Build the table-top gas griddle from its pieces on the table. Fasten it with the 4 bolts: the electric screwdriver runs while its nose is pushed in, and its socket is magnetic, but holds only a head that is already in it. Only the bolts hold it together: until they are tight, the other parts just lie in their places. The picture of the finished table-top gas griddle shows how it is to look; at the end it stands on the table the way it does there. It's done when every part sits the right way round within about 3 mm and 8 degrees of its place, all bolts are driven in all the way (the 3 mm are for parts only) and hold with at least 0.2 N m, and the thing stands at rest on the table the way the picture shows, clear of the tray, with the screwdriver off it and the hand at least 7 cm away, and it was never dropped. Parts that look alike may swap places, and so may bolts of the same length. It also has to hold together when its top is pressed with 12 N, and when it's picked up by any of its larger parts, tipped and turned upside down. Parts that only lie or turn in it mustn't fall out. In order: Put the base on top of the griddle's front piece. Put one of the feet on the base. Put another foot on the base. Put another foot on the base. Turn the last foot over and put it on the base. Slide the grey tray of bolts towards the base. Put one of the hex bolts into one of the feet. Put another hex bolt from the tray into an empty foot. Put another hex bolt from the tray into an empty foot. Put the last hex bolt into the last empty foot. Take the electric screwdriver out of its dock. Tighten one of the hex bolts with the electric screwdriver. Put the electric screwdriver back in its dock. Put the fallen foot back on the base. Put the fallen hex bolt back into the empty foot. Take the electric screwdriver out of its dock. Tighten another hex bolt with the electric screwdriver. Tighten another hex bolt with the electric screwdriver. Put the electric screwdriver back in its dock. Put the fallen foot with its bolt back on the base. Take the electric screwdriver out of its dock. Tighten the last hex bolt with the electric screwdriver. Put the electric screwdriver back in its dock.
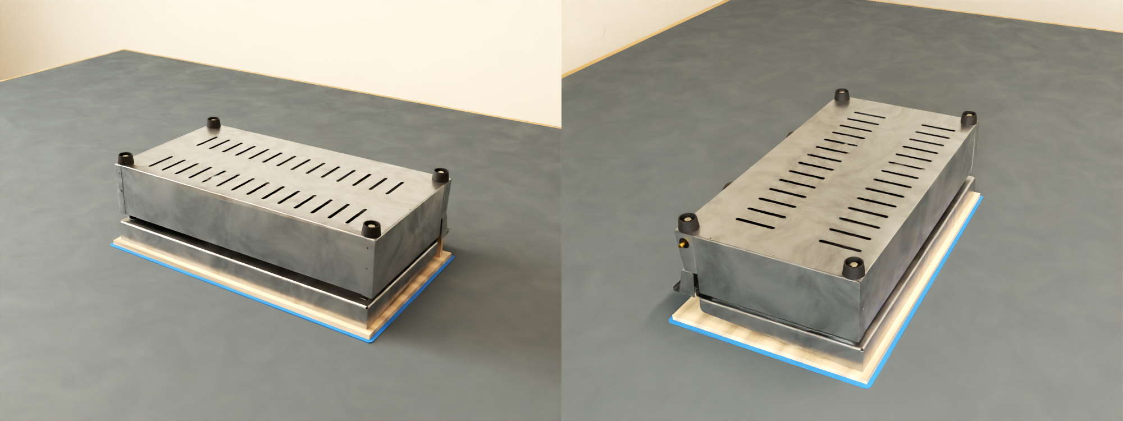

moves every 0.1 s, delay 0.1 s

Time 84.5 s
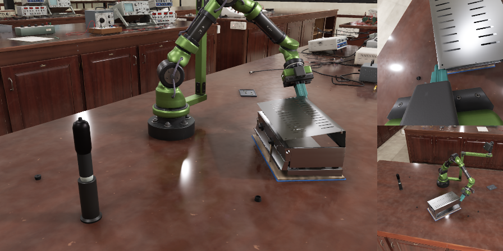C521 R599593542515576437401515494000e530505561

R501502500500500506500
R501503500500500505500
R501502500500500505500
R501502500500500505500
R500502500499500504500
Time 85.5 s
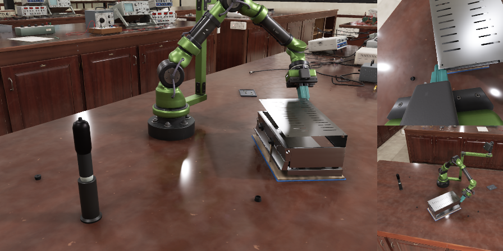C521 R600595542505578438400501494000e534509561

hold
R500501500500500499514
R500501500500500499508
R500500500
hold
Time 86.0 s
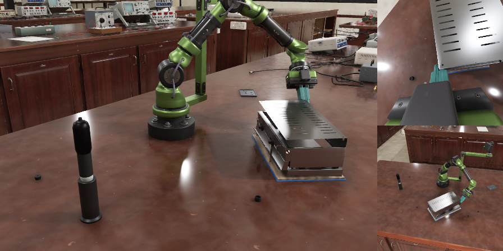C521 R601597542505578438400501493014e535509561

hold
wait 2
R500500500
R500501501
R500503503
R500503504
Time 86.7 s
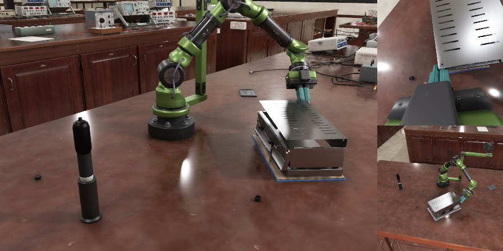C521 R600597543505578438400500493006e535510561

R500503504
R500503504
R500503504
R499503503
R499503503
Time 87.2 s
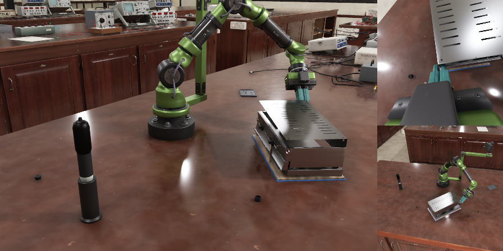C521 R600598545505578438400501493006e536510562

R500503503
R500503503
R500503503
R500503504
R500502504
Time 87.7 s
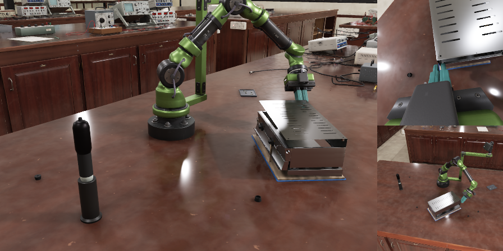C521 R600600546504578438400500493006e536511563

R500502503
R500502503
R500502502
R500501501
hold
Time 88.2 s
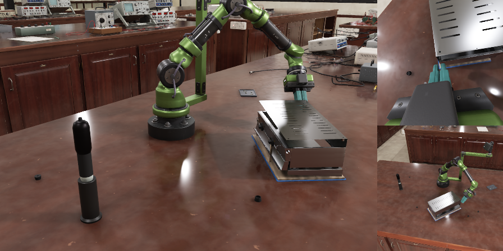C521 R600601548505578438400500493006e537512564

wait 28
R500499501
R500498502
R500493505
R499487509
R499478510
R499470508500500500494
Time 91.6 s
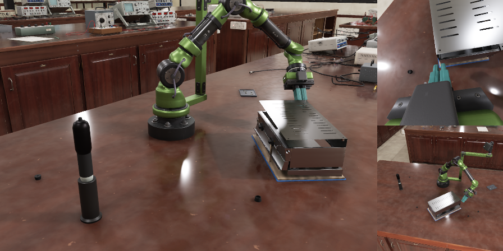C521 R600597550505578438400500493006e535510565

R500469498500499500500
R500471486500498500500
R501480469500496500500
R501490456499493500500
R501496447499492500500
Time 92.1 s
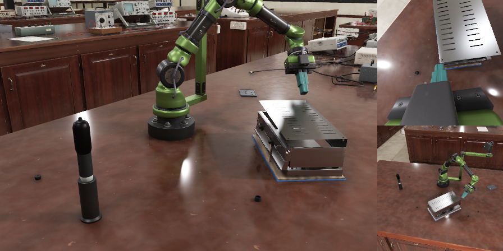C521 R600583543508578438401501488000e527504560

R501497446499492500500
R501497446499492500500
R501498447499492500500
R501499450499493500500
R501500456499493500500
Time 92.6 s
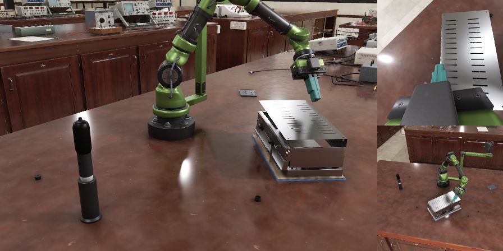C521 R601582514517577438403500474000e523500550

R501502470500495500500
R501504483500497500500
R500503493
hold
R500500500
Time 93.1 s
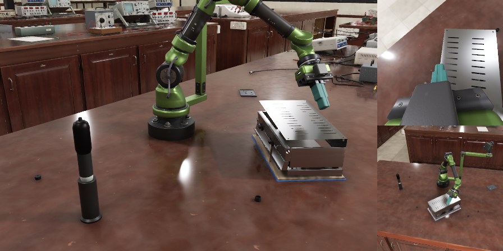C521 R601583503521577439405500468000e522500547

hold
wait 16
R500501500
R500504500
R501508501
R501510501
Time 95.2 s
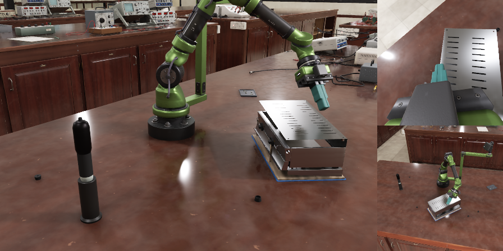C521 R601585503521577439405500468000e523501547

R500508501
R500505500
hold
hold
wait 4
R500502500
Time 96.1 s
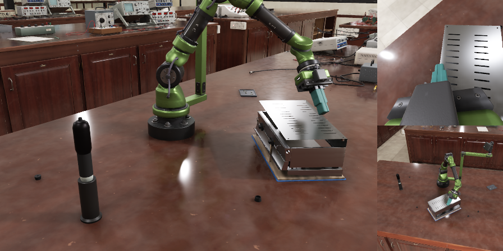C521 R602587503521577439405500468000e525502547

R500504500
R500506500
R500506500
R500506501
R500505501
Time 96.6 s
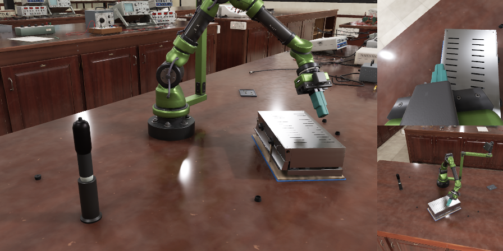C521 R601590503521577439405500468000e526502547

R500505500
R500505500
R500506500
R500506500
R500506500
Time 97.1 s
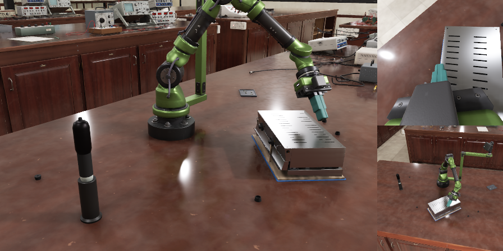C521 R602593503521577439405500468000e527503547

R500505500
R500505500
R500506500
R500506500
R500505500
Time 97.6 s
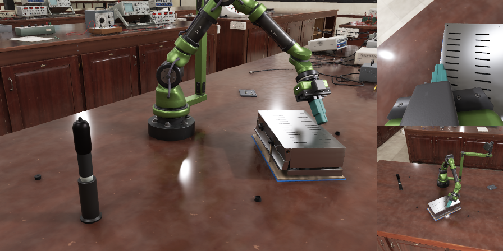C521 R602596503521577439405500468000e529504547

hold
hold
hold
R500501500
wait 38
R500500500
R500499500
R501494501501501500500
R503488503501501500534
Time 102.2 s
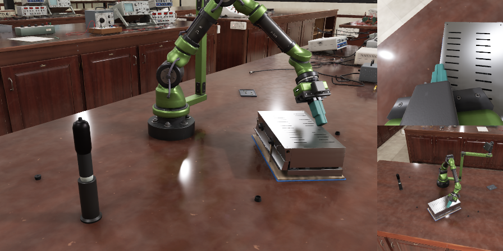C521 R602596503520577439405500468000e529504547

R510490509504504501500
R520496518507507502500
R527503527511510503500
R531509534513511503500
R532512538514512502500
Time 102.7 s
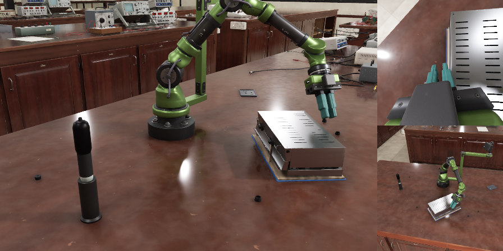C521 R612595514509586450402500482029e537511547

R532513542515512502500
R532512543515513501500e530537501
R531512544514513500500
R528512543513512499500
R525513543512510499500
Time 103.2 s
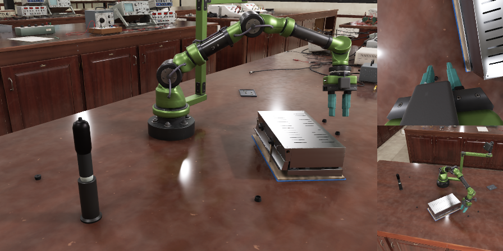C521 R628601537498596473400499505034e553531549

R519513533510508499500
R512515520506505499500
R507511508503502498500
R503506503501501499500
R501502500
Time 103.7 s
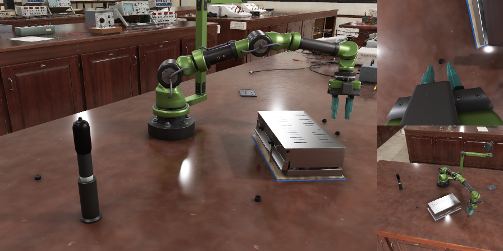C521 R634607547497599483401500514034e558543552

hold
hold
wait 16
R500501500
R499503500
R499509499
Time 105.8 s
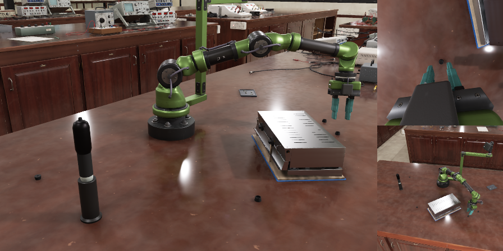C521 R634608547497599483401500514034e558543552

R499516498
R498522497
R499523497
R500520497
R500516498
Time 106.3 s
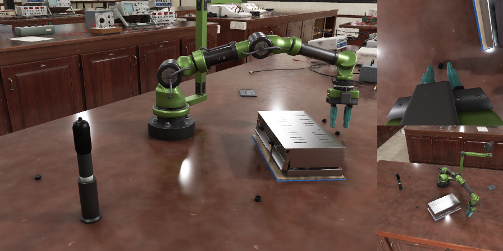C521 R633617546497599483401500514034e559546551

R500510499
hold
R500502500
hold
hold
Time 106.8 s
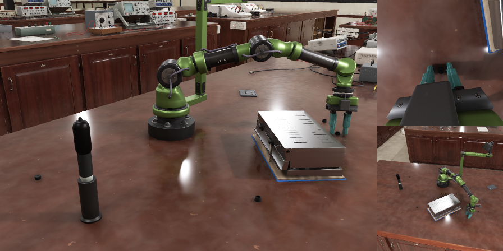C521 R634621546497599483401500514034e559547551

hold
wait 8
R500501500500499500497
hold
hold
hold
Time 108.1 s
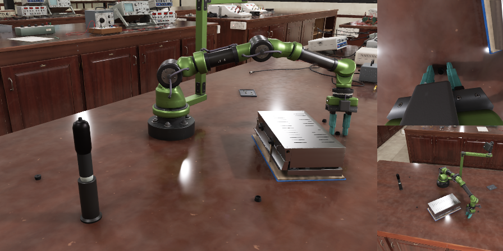C521 R633622546498599483401500513031e559547551

R500499500500500500497
hold
R500500500500500500497
hold
R500500500500500500497
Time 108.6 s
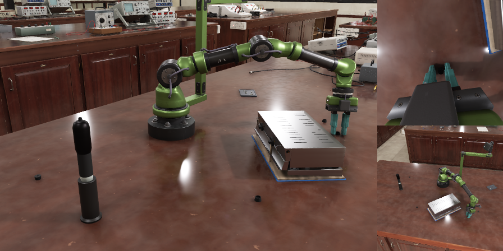C521 R633621546498599483401500513025e559547551

hold
R500500500500500500497
hold
R500500501500500500497
hold
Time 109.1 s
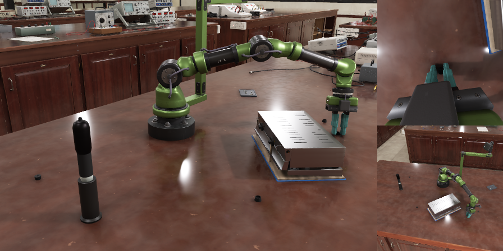C521 R633621546498599483401500513016e559547551

R500500500500500500497
hold
R500500500500500500497
R500500500
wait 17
R500499500
R499497500500501500500
R497489499
R494481499500503500500
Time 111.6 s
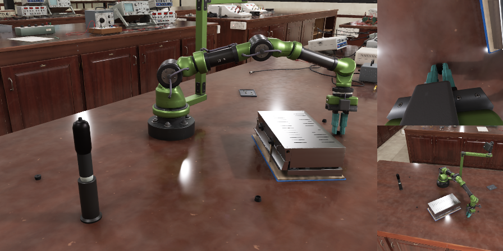C521 R633619546497599483401500514016e559545551

R484474497500507500500
R473470496500512500500
R464467495500515500500
R460466495500517500500e470452492
R458466494500518500500
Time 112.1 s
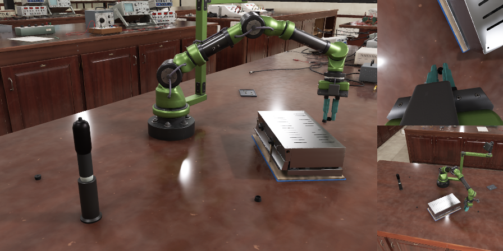C521 R618604544495599484406501535016e548523548

R458466495500518501500
R460470495500517501500
R464476496500515501500
R474489497500511501500
R485500498500506501500
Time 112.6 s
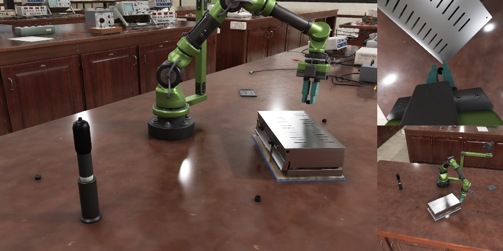C521 R599590541491599486419501559016e532507547

R493504499500503501500
R498503499
hold
R500501500
hold
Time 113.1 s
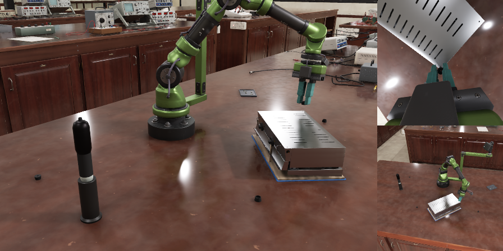C521 R598592541489598486421500561016e531506547

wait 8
R500501500
R500502500
R500507500
R500512500
R500513499
R501511499
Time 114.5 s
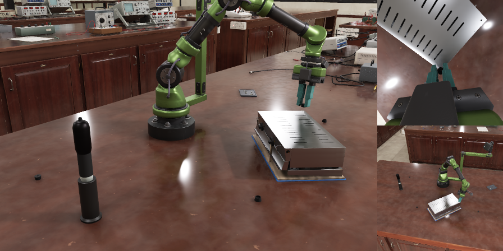C521 R598595541489598486421500561016e533507547

R501507500
hold
hold
R500500500500500500510
hold
hold
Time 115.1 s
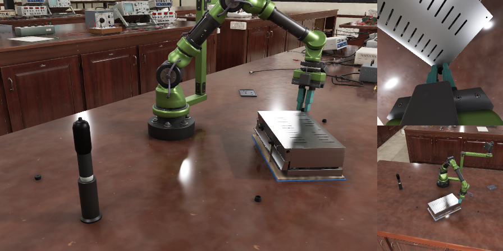C521 R598598541489598486421500561016e534508547

hold
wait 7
R500499500
R500498500500500500508
R500493500
R500487500
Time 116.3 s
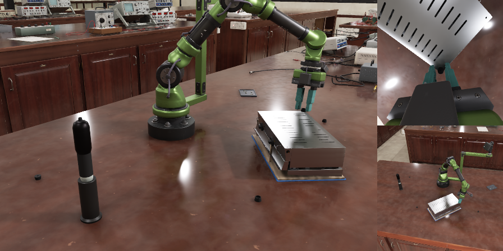C521 R598596541489598486421500561026e533508547

R500485500
R500487500
R500492500
hold
hold
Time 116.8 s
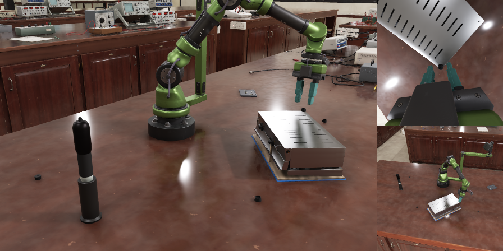C521 R598591541489598486421500561034e531506547

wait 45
R501500501501499499500
R506502507502496498500
R513505514503492498500
R519507522505488497500
R525508527506485496500
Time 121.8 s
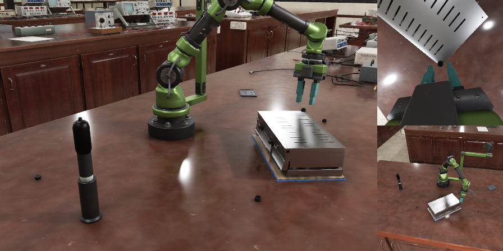C521 R602592545493599489416500554034e534508547

R528509531506483497500
R529510533505482498500
R529510533503481498500
R529510532500481499500
R529510532498481500500
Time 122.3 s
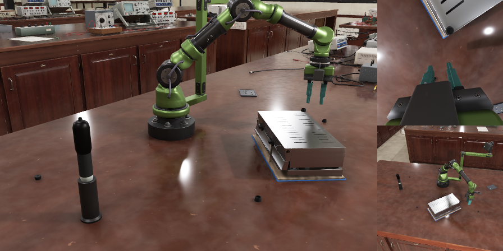C521 R616597561499600496403500525034e545519552

R529511531496482500500
R527511529494483500500
R525511526493484500500
R520512520494487499500
R514515514495491499500
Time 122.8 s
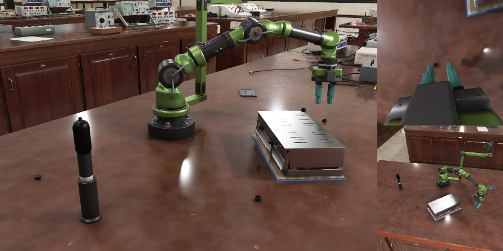C521 R630603577501599486400500493034e556540565

R508513507
R504508503
R502503500500500499500
hold
hold
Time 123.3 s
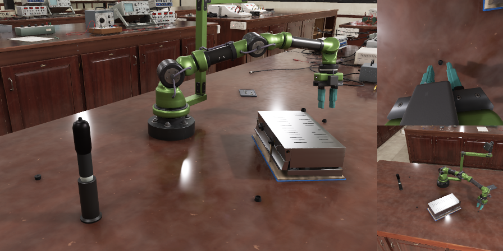C521 R633608580502599483401500487034e557545568

hold
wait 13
R500501500
R500503500
R500510499
R501516498
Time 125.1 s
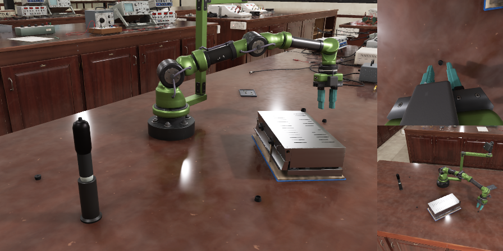C521 R633610579503599483401500487034e557546568

R501521498
R501523498
R501521499
R500515499
R500508500
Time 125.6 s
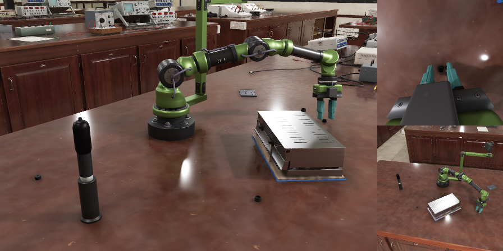C521 R634620579502599483401500487034e559550567

R500504500
hold
R500501500
R500501500
hold
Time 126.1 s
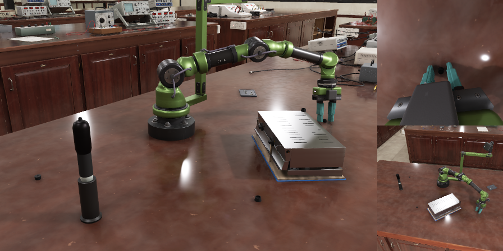C521 R634621579502599483401500487034e559550567

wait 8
R500500500500500500497
hold
hold
hold
R500500500500500500497
hold
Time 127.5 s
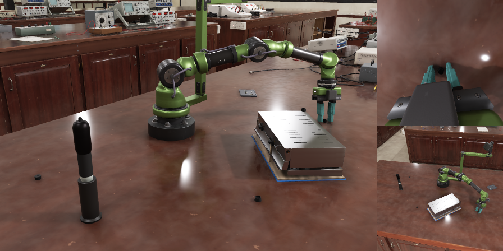C521 R634621579503599483401500487028e559550567

R500500500500500500497
hold
R500500500500500500497
hold
R500500500500500500497
